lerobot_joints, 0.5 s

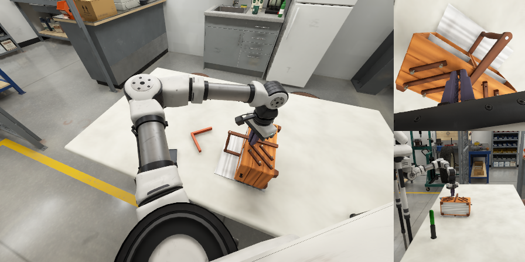R joints -9 102 91 114 80 84 159, 538 -339 182, 0 -1 -100, 99 12 0, 6. Torso joints 641. Base. Head -16 49. Camera 245 -21 669, 63 -18 -76, -27 -96 0
{"j1.pos": -8.7, "j2.pos": 101.6, "j3.pos": 90.8, "j4.pos": 113.7, "j5.pos": 79.8, "j6.pos": 84.2, "j7.pos": 158.6, "grip.pos": 6, "t1.pos": 640.5, "forward.pos": 0.0, "left.pos": 0.0, "turn_left.pos": 0.0, "pan.pos": -15.9, "tilt.pos": 49.1}

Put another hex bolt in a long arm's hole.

{"j1.pos": -15.6, "j2.pos": 98.7, "j3.pos": 89.2, "j4.pos": 120.8, "j5.pos": 86.5, "j6.pos": 75.8, "j7.pos": 157.4, "grip.pos": 3, "t1.pos": 640.4, "forward.pos": -0.1, "left.pos": -0.1, "turn_left.pos": 0.0, "pan.pos": -15.8, "tilt.pos": 49.1}
